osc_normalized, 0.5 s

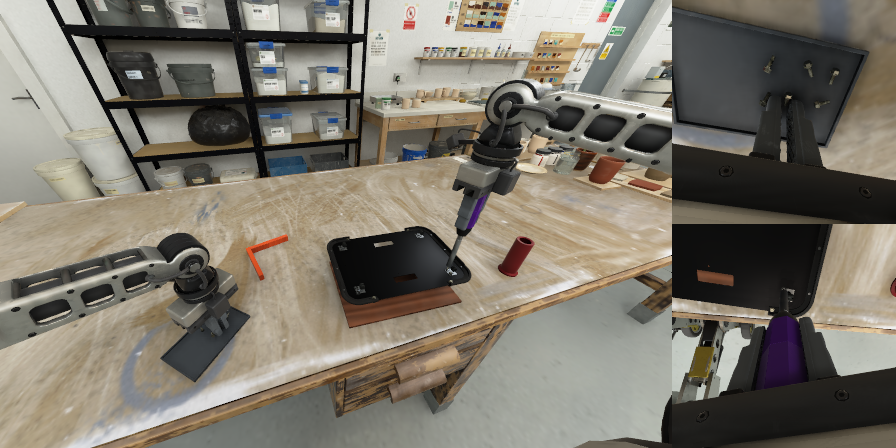R 392 -409 225, 0 1 -100, 26 -97 -1, 29. L 473 110 15, 0 0 -100, 69 -72 0, 7. Base. Head -20 35. Camera 123 -30 483, 77 -28 -57, -34 -94 0

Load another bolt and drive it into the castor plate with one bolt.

[0.000, -0.001, -0.038, 0.000, 0.000, 0.000, 1.00, 0.001, 0.000, -0.005, 0.000, 0.000, 0.000, 1.00, 0.000, 0.000, 0.000, 0.000, 0.000]
